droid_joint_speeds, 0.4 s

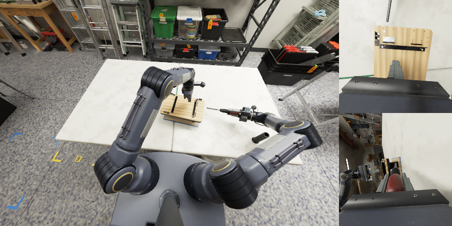R joints 54 69 13 55 37 83 -44, 525 -390 95, 34 89 -29, -10 -27 -96, 34. L joints -35 69 -20 60 15 58 98, 560 -92 153, -4 -20 -98, -98 18 0, 0. Torso joints 560. Base. Camera 42 4 798, 52 5 -85, 10 -100 0

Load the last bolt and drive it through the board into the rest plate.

[0.00, 0.00, 0.00, 0.00, 0.00, 0.00, 0.00, 1.00, 0.00, 0.00, 0.00, 0.00, 0.00, 0.00, 0.00, 1.00, 0.000, 0.000, 0.000, 0.000]
